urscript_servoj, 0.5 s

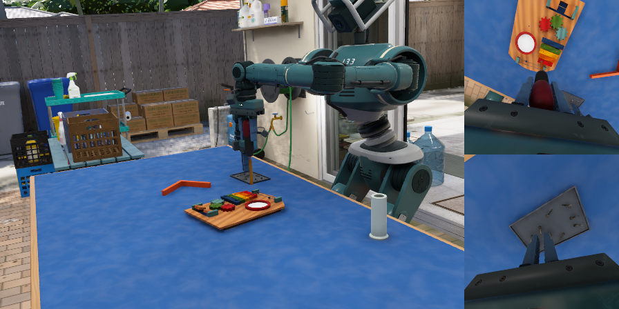R joints 85 64 -112 118 -105 68 -112, 365 -276 38, 0 0 -100, 17 98 0, 11. L joints 95 14 -88 84 -85 93 91, 472 6 223, 0 0 -100, 34 -94 0, 35. Torso joints 370. Base. Camera 1083 1354 520, -37 -90 -23, -92 39 -7
servoj([1.4873, 1.1106, -1.9598, 2.0607, -1.8343, 1.1869, -1.9573]) # right
rq_move(230) # right
servoj([1.6561, 0.2384, -1.5396, 1.4681, -1.4886, 1.6287, 1.5818]) # left
rq_move(175) # left
set_torso([0.370])
set_base([0.000, 0.000, 0.0000])

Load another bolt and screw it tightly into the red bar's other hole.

servoj([1.4722, 1.1184, -1.9756, 2.0862, -1.8681, 1.1731, -2.0383]) # right
servoj([1.6574, 0.2386, -1.5386, 1.4686, -1.4877, 1.6299, 1.5822]) # left
rq_move(254) # left
